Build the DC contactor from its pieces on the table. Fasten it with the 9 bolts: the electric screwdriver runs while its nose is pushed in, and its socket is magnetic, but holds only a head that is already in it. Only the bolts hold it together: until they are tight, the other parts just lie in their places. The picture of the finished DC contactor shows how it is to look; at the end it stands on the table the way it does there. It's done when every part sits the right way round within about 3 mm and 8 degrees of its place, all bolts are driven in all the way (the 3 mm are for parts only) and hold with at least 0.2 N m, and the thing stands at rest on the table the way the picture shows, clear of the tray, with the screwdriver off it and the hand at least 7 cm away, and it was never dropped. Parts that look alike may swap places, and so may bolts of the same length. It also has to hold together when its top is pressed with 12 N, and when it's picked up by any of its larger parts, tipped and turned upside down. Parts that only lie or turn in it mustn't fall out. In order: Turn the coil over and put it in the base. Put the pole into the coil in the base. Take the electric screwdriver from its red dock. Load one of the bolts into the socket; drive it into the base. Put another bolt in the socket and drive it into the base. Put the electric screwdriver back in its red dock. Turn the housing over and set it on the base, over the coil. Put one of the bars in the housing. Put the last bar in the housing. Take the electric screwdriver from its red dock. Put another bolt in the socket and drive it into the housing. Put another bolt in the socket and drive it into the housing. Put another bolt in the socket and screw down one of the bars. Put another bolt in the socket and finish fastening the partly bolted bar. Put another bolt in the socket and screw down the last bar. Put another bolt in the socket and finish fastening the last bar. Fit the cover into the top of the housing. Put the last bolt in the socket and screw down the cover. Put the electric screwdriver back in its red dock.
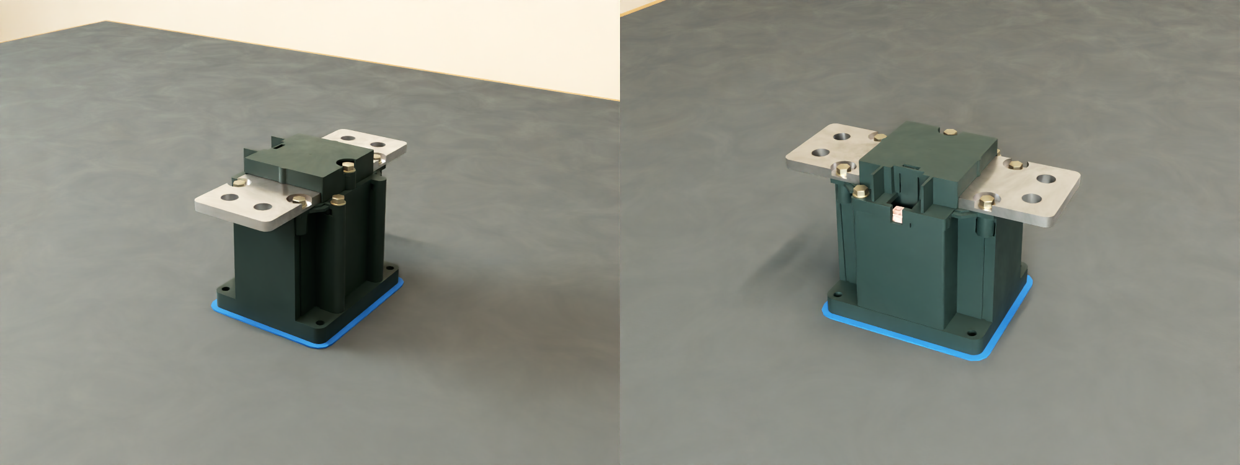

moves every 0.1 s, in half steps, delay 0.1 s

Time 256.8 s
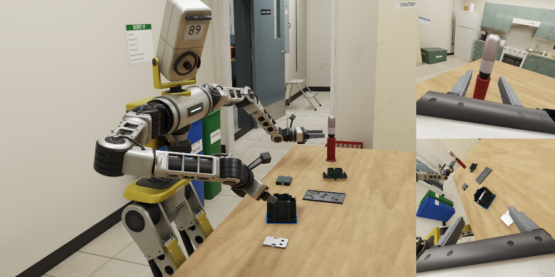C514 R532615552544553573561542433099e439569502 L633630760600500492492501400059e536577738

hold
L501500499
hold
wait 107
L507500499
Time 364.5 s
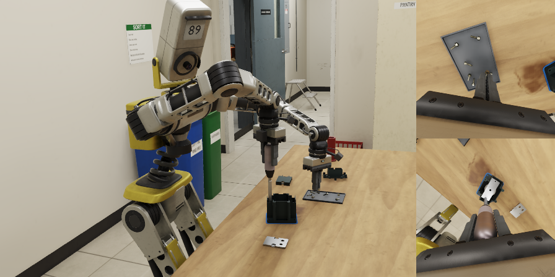C514 R546614606500600500557500418035e510533549 L594654645493599492418490444003e562581707

R500512500 L438478486465542521500
L437480484462542521500
L436482486460540518500
L437486487458538516500
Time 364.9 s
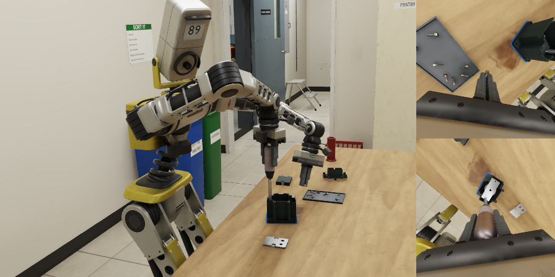C514 R546614606499600500557500418035e510533549 L581649642473592472409466477003e558581715

R500510500 L437486487455538514500
L438484486454536512500
L438484486453534511500
L438488486449532509500
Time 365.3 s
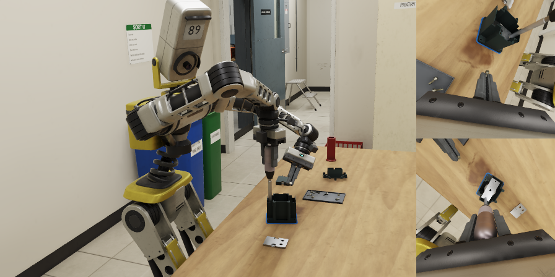C514 R546615606499600500557500418035e510533550 L567646639455576454411456515003e553583720

L437488487447530507500
R500510500 L437486487447526505500
L440486487446524503500
L440488487445522502500
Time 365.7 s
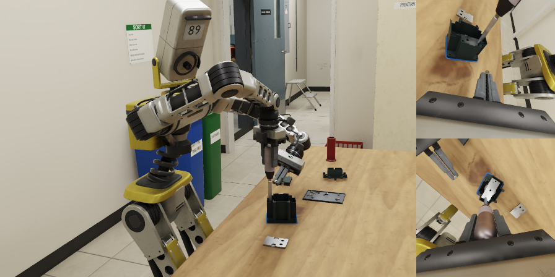C514 R546615606499600500557500418035e510533550 L554643636441553439420466549003e549587724

L440488487442518502500e486522505
R500510500 L440490487443514500500
L443492487450512499500
L447496486462508500500
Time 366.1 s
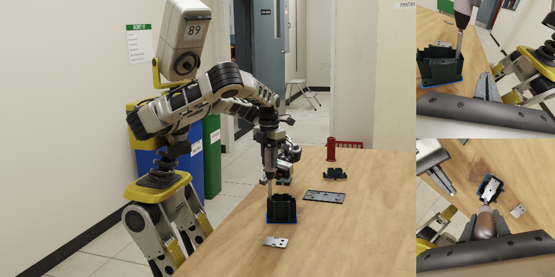C514 R546615606499600500557500418035e510534550 L541640633432526431427490568003e545592726

R500510500 L461500487477504499500
L476502492492502500500
L489500497
R499510499
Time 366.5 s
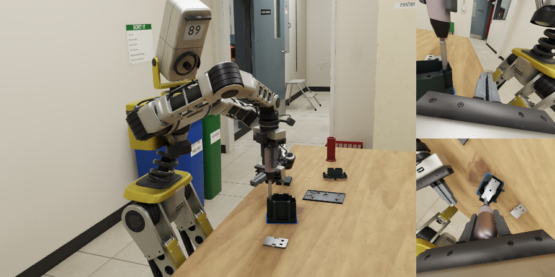C514 R546615606499600500557500418035e510534550 L533640631430516430429500570003e543596725

L501502501500500500500
hold
R500510500
hold
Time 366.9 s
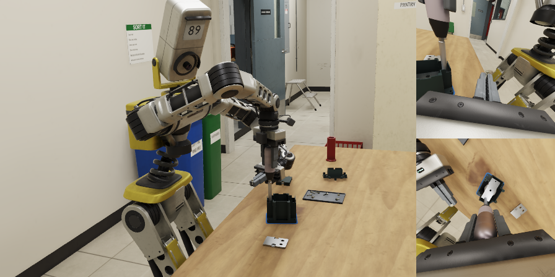C514 R546615606500600500557500418035e510534549 L533640631430516430429500571003e543596725

R500510500
hold
hold
R500510500
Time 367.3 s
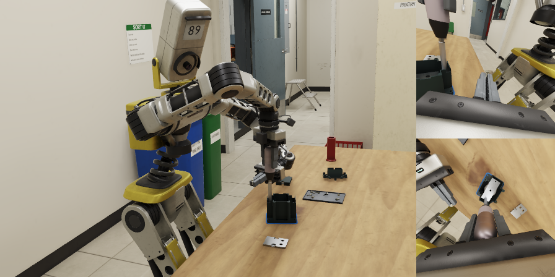C514 R546616606499600500557500418035e510534550 L533640631430516430429500571003e543596725

hold
hold
L500500500
hold
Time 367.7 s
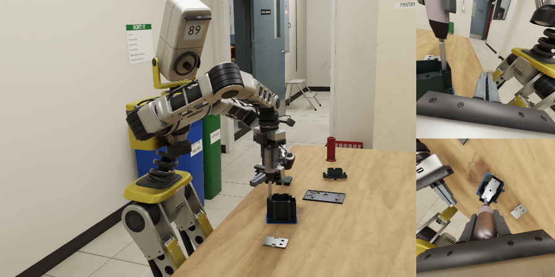C514 R546616606499600500557500418035e510534550 L533640631430516430429500571003e543596725

hold
hold
hold
hold
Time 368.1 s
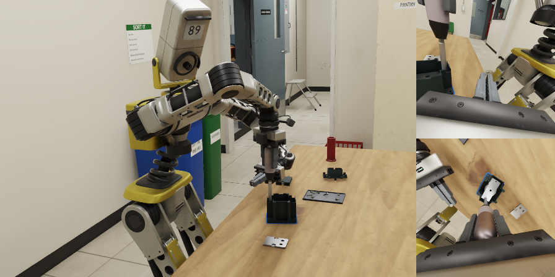C514 R546616606499600500558500419035e510534550 L533640631430516430429500571003e543596725

hold
hold
hold
hold
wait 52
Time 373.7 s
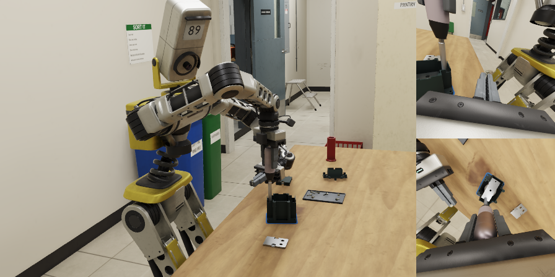C514 R546616606499600500557500418035e510534550 L533640631430516430429500571003e543596725

hold
hold
hold
hold
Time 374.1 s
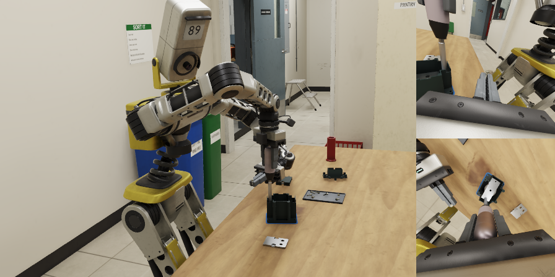C514 R546616606499600500557500418035e510534550 L533640631430516430429500571003e543596725

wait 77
R500504500
R499492499
R499480499
R500468500
R499454501
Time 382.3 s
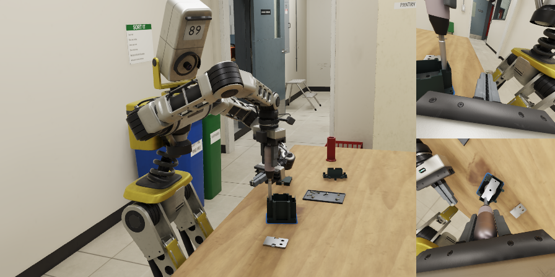C514 R546613606499600500557501418035e510533549 L533640631430516430429500571003e543596725

R499452501
R495456510e488474508
R486460529
R475462555
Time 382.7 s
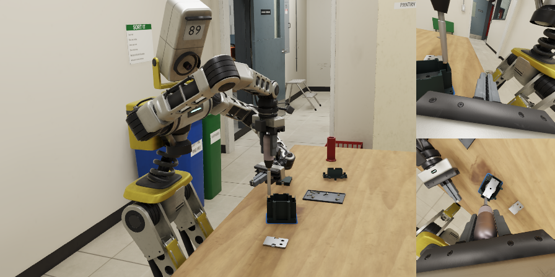C514 R545604607499600500557500418035e507529549 L533640631430516430429500571003e543596725

R464464573
R461468582
R462474578
R469482564
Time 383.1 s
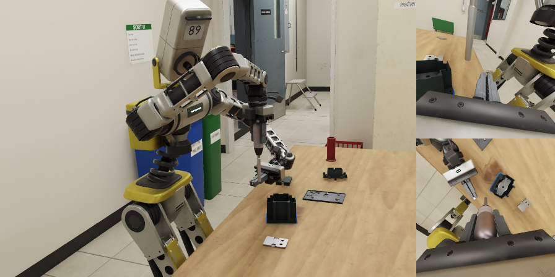C514 R538597623499600500557500418035e507524559 L533640631430516430429500571003e543596725

R477492546
R487502528
R495510513
R500512503
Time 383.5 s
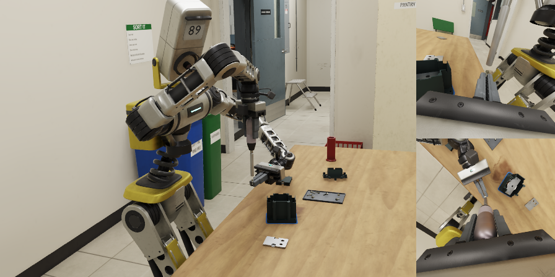C514 R534596632500600500557500418035e508522566 L533640631430516430429500571003e543596725

hold
L500498500
hold
hold
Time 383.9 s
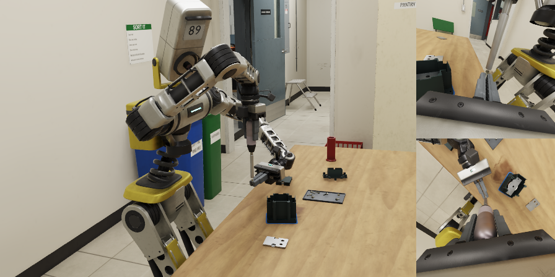C514 R534597632499600500557500418035e508523567 L533640631430516430429500571003e543596725

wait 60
R500502500
R501508499
R501512499
R500510500
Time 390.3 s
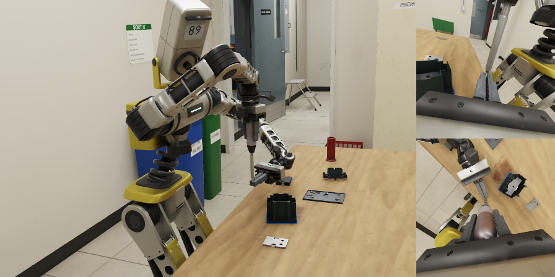C514 R534598631500600500557500418035e509523567 L533640631430516430429500571003e543596725

R500510500
R499512499
R499512499
R499512499
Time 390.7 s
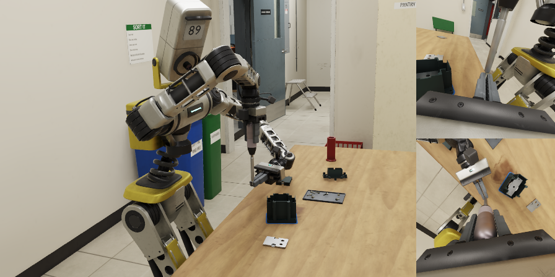C514 R534600631499600500557501418035e509524567 L533641631431517430429500570003e543596725

R497512500
hold
hold
hold
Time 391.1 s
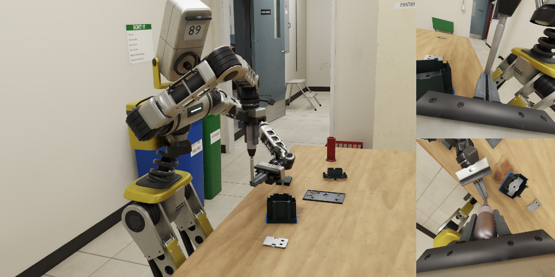C514 R534601631500600500557500418035e509524567 L533641631430517430429500571003e543596725

R500506500
hold
R500500500
R500494500
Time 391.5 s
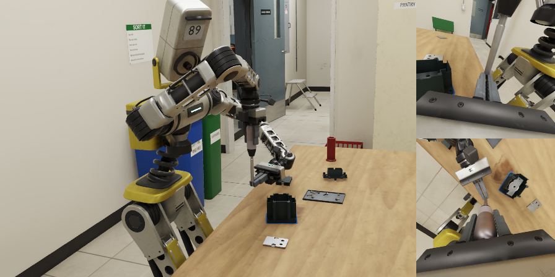C514 R534601631499600500557501418035e510524567 L533641631430517430429500571004e543596725

hold
R500500500
hold
R500500500
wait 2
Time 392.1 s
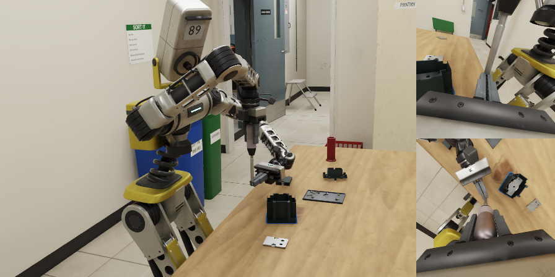C514 R534600631499600500557500418035e509524567 L533640631430516430429500571003e543596725

hold
L500500500499500501500
hold
hold
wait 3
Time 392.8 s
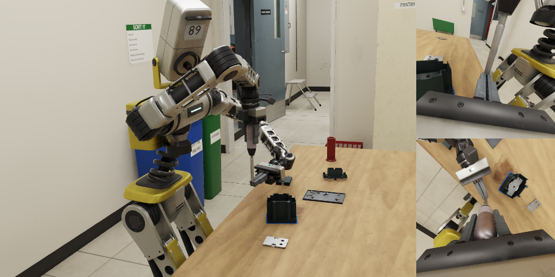C514 R534601631499600500557500418035e509524567 L533640631430516430429500570003e543596725

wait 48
L500500500500500500514
L500500500500500500510
hold
hold
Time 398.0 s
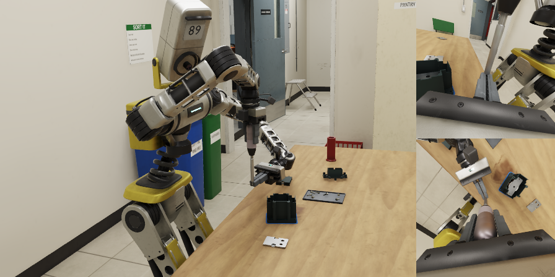C514 R534601631499600500557500418035e509524567 L533640631430516430429500570003e543596725

hold
hold
hold
R500488500 L508498509
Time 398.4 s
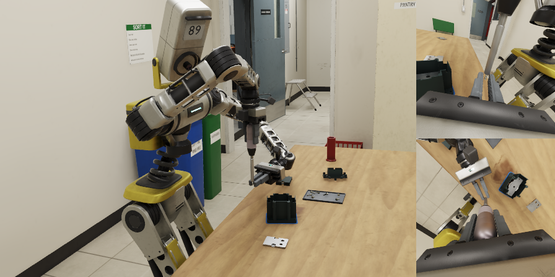C514 R534601631499600500557500418035e509524567 L533640631430516430429500570013e543596725

R501476499 L518498519
R513474488 L530494530
R528480474 L538492536
R549488456 L533492530
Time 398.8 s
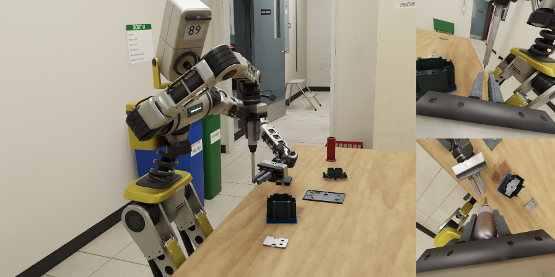C514 R536597630500600500557500418035e509523566 L538639636430516430429500570013e543594726

R566496439 L520494522
R578502429e506520468 L511498512
R580506427
R577508433
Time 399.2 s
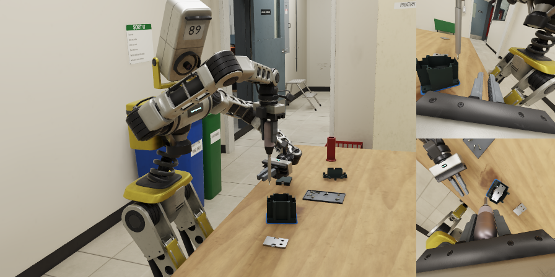C514 R550597616499600500557501418035e510527559 L542638640430516430429500570013e543593728

R571512438
R555518450
R537522466
R521528484
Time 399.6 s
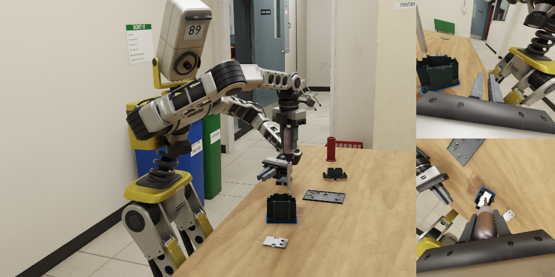C514 R564600604499600500557501418035e512533555 L542638639430516430429500570013e543593728

R507534496
R500534503
R499526501
R500518500
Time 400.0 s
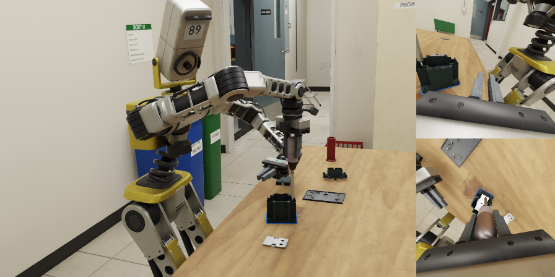C514 R565607603499600500557500418035e514537555 L542638639430516430429500570013e543593727

R499514501
R499506501
hold
hold
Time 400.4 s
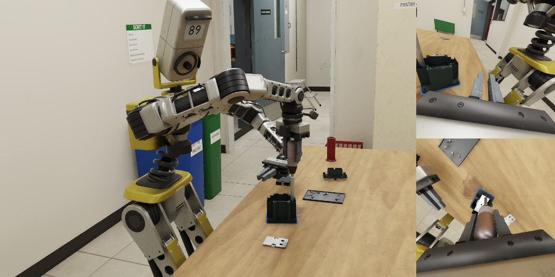C514 R565610603499600500557500418035e514539555 L542638639430516430429500570013e543593727

R500498500
hold
hold
hold
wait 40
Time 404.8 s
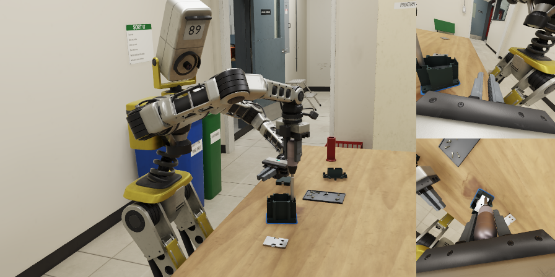C514 R565610603499600500557500418035e514539555 L542638639430516430429500570013e543593727

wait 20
R500500500
R499502499
hold
R500502500
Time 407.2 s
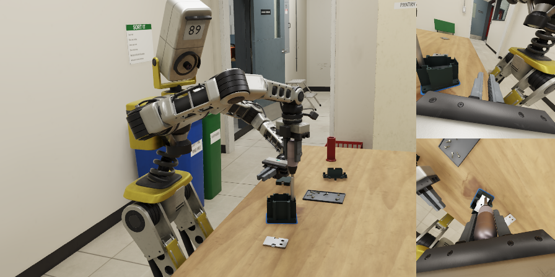C514 R565611603499600500557500418035e515539555 L542638639430516430429500570013e543593727

hold
R500502500
hold
R500500500
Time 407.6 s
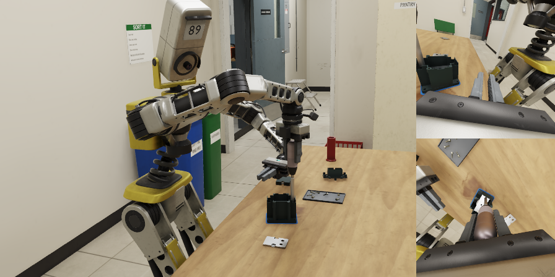C514 R565611603499600500557500418035e515539555 L542638639430516430429500570013e543593727

R500500500
hold
hold
hold
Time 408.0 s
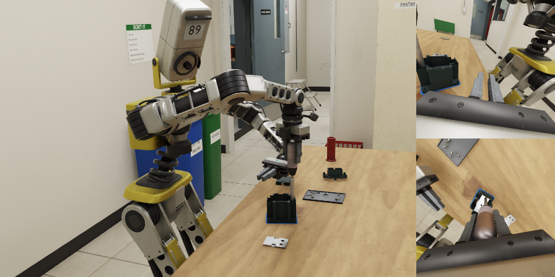C514 R565612603499600500557500418035e515539555 L542638639430516430429500570013e543593727

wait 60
R500502500
R500506500
R499510499
R499512499
R500512500
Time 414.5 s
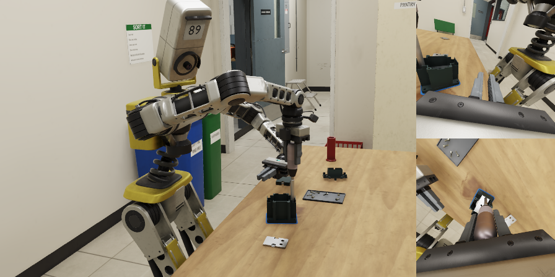C514 R565613603499600500557500418035e515540555 L542638639430516430429500570013e543593727

R500512500
R500512500
hold
hold
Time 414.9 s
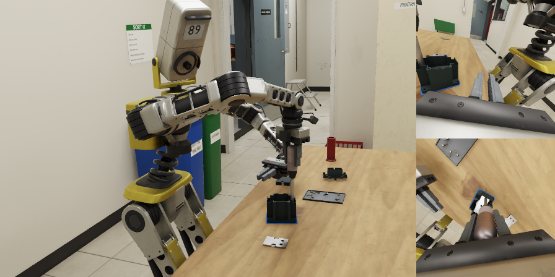C514 R565614603499600500557500418035e515541555 L542638639430516430429500570013e543593727

R500510500
hold
hold
hold
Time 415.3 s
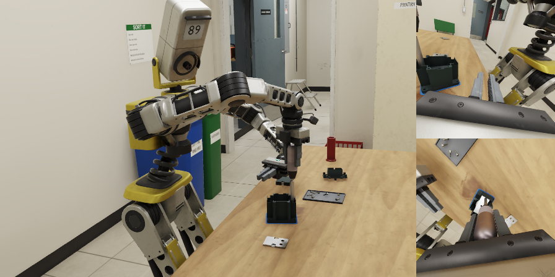C514 R565614603499600500557500418035e515541555 L542638639430516430429500570013e543593727

hold
R500510500
hold
hold
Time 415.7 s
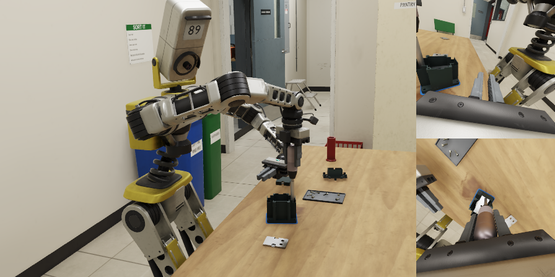C514 R565615603499600500557500418035e515541555 L542638639430516430429500570013e543593727

hold
R500510500
hold
R500510500
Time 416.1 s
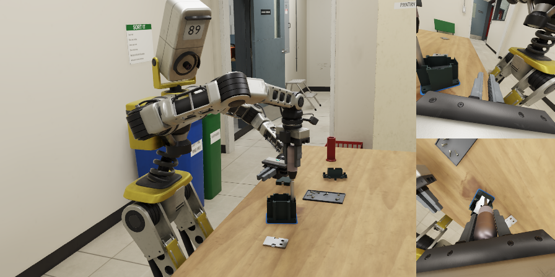C514 R565615603499600500557500418035e515541555 L542638639430516430429500570013e543593727

hold
hold
R500510500
hold
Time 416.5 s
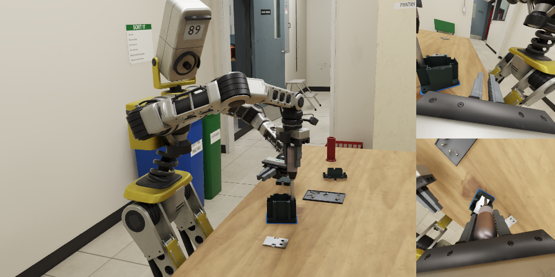C514 R565615603499600500557500418035e515541555 L542638639430516430429500570013e543593727

R499510499
hold
R500510500
hold
